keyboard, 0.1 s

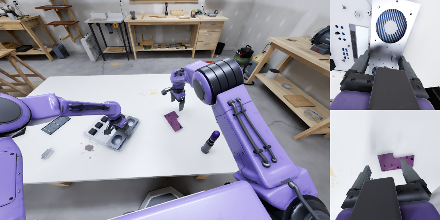R 80 535 515, 3 100 2, 48 0 -87, 87. L -267 614 361, 0 100 0, 92 1 -39, 83. Base. Camera 652, 0 75 66, 100 0 0

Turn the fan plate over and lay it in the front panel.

L> f1 x5
